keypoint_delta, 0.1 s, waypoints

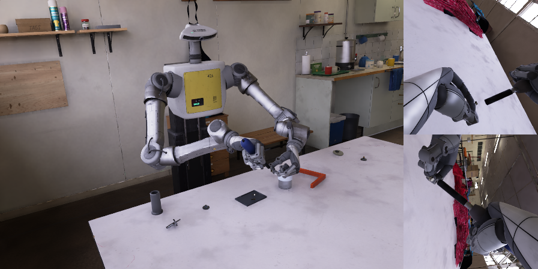R 162 442 980, 5 59 -81, 92 -34 -19, 0, tips 23 65 115, 22 42 72, 6 41 72, -10 35 69. L 239 508 1099, -89 38 -25, -38 -34 86, 0, tips 19 -44 122, 20 -57 122, 7 -49 68, -11 -47 60. Base. Camera 1427, -2 29 96, 100 7 0

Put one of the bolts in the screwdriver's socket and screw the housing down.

R502504500500500500500500500t501506495i501506488m500510492r498512489 L500499500500500501500500501t500494497i501505497m500501501r500501500 B500500500
